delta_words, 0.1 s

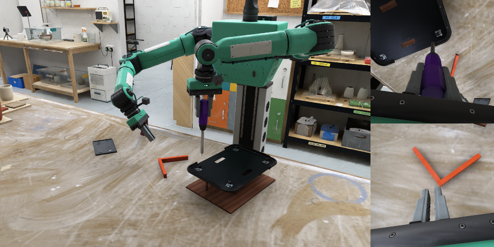R -140 543 1160, 58 80 -15, -22 -2 -98, 8. L 65 360 971, -1 100 4, -98 -1 -20, 29. Base. Camera 650, 0 38 92, 100 -1 0

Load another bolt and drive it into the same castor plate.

R left 51 down 14 away 27 tipaway 2 ccw 8 tipleft 12 open 1 L right 27 down 6 near 45 tipaway 0 close 29 B500500500
